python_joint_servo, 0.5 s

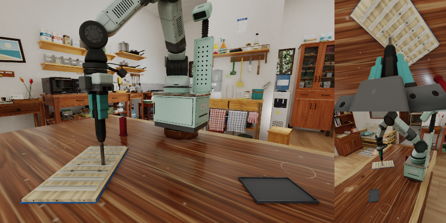R joints -25 43 -35 105 34 43 -30, 476 -30 184, -1 0 -100, 3 -100 0, 28. Camera 739 405 270, -82 -55 -16, -56 83 1
arm.servo_j([-0.444, 0.756, -0.605, 1.836, 0.602, 0.752, -0.518])
arm.gripper.move(0.028)

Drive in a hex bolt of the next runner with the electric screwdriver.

arm.servo_j([-0.438, 0.762, -0.597, 1.841, 0.611, 0.737, -0.525])
arm.gripper.move(0.000)
